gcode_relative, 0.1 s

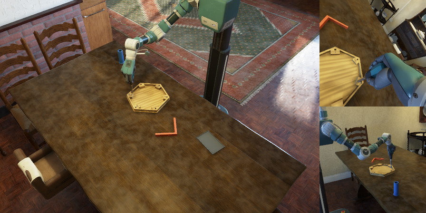R 658 -136 953, -8 -10 -99, 86 49 -12, 25, tips 14 26 124, 23 64 125, 5 67 125, -10 43 56, -22 42 51. Base. Camera 1360 918 2011, -46 -52 -72, -73 68 -2

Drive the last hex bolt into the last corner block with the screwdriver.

G91 G1 X2.9 Y-3.7 Z-0.5 A0.0 B0.0 C0.0 S9.6
